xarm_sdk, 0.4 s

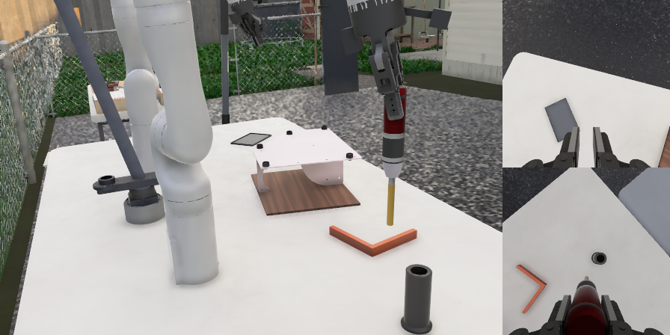R 344 -574 354, 17 -14 -98, -65 -76 0, 32. L 479 450 381, 41 11 -91, 27 -96 0, 14. Camera -79 -1207 510, 28 91 -32, 95 -31 -6
right.set_servo_cartesian([344.1, -573.6, 354.0, -179.8, -12.4, -40.4])
right.set_gripper_position(317)
left.set_servo_cartesian([479.3, 449.7, 381.2, 179.8, -24.9, 15.6])
left.set_gripper_position(142)

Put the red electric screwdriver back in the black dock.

right.set_servo_cartesian([350.9, -632.6, 337.9, -179.8, -13.3, -45.9])
right.set_gripper_position(220)
left.set_servo_cartesian([479.2, 449.8, 381.3, 179.8, -24.8, 15.6])
